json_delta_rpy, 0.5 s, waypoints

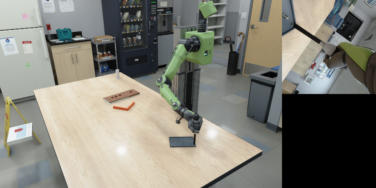R 599 -556 145, 70 -71 -5, 71 71 -2, 0, tips 35 64 102, 20 38 68, 6 37 67, -9 34 62. Base. Camera 1299 -1264 778, -80 45 -40, 50 86 -4

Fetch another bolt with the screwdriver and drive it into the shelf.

{"arm": {"position": {"x": -5.0, "y": 0.0, "z": -2.9}, "rotation": {"roll": 0.1, "pitch": 0.0, "yaw": 1.0}, "thumb": {"thumb_x": -0.1, "thumb_y": 1.1, "thumb_z": -0.8}, "index": {"index_x": 0.8, "index_y": 7.0, "index_z": -10.0}, "middle": {"middle_x": -0.7, "middle_y": 9.0, "middle_z": -9.0}, "ring": {"ring_x": -1.1, "ring_y": 9.9, "ring_z": -7.2}}, "base": {"forward": 0.1, "left": 0.0, "turn_left": 0.0}}
